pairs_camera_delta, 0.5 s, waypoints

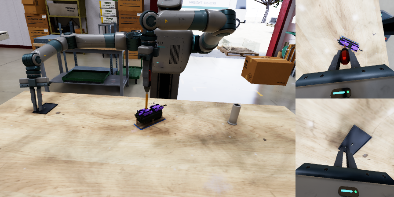R -595 55 1000, 5 99 11, 97 -8 24, 13. L -3 -74 836, -4 90 44, 31 -40 86, 30. Base. Camera 527, 4 -90 -44

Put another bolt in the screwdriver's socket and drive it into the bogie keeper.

R: position x=+0 y=+5 z=+3 | L: position x=+0 y=-1 z=+0 rotation rx=-0.1 ry=+0.0 rz=+0.0 grip=-10 | base forward=+0 left=+0 turn_left=+0.0
